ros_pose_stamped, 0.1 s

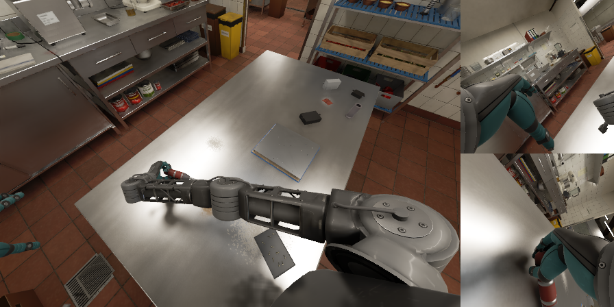R 651 -59 777, -13 -47 -87, 90 -43 10, 18, tips 17 31 123, 23 65 124, 6 65 124, -10 41 64. L 569 242 1107, 47 -18 -86, -81 29 -50, 96, tips 15 12 123, 21 -106 124, 4 -106 125, -13 -107 122. Base. Head -44 58. Camera 209 -48 1475, 38 -37 -85, -70 -71 0
right_pose: {position: {x: 0.6510, y: -0.0589, z: 0.7772}, orientation: {x: 0.827, y: 0.504, z: -0.184, w: 0.171}}
right_gripper: {position: 0.0182}
right_thumb: {thumb_x: 0.0174, thumb_y: 0.0314, thumb_z: 0.1234}
right_index: {index_x: 0.0230, index_y: 0.0646, index_z: 0.1245}
right_middle: {middle_x: 0.0061, middle_y: 0.0646, middle_z: 0.1243}
right_ring: {ring_x: -0.0103, ring_y: 0.0407, ring_z: 0.0638}
left_pose: {position: {x: 0.5686, y: 0.2418, z: 1.1073}, orientation: {x: -0.554, y: 0.791, z: -0.214, w: 0.148}}
left_gripper: {position: 0.0960}
left_thumb: {thumb_x: 0.0151, thumb_y: 0.0120, thumb_z: 0.1231}
left_index: {index_x: 0.0211, index_y: -0.1057, index_z: 0.1242}
left_middle: {middle_x: 0.0040, middle_y: -0.1062, middle_z: 0.1253}
left_ring: {ring_x: -0.0125, ring_y: -0.1069, ring_z: 0.1216}
base: {forward: 0.0000, left: 0.0000, turn_left: 0.000}
head: {pan: -0.776, tilt: 1.009}

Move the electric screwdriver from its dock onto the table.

right_pose: {position: {x: 0.6512, y: -0.0591, z: 0.7779}, orientation: {x: 0.827, y: 0.504, z: -0.184, w: 0.171}}
right_gripper: {position: 0.0228}
right_thumb: {thumb_x: 0.0159, thumb_y: 0.0277, thumb_z: 0.1242}
right_index: {index_x: 0.0232, index_y: 0.0663, index_z: 0.1248}
right_middle: {middle_x: 0.0062, middle_y: 0.0654, middle_z: 0.1242}
right_ring: {ring_x: -0.0103, ring_y: 0.0407, ring_z: 0.0640}
left_pose: {position: {x: 0.5687, y: 0.2416, z: 1.1072}, orientation: {x: -0.554, y: 0.791, z: -0.214, w: 0.148}}
base: {forward: 0.0001, left: 0.0000, turn_left: 0.000}
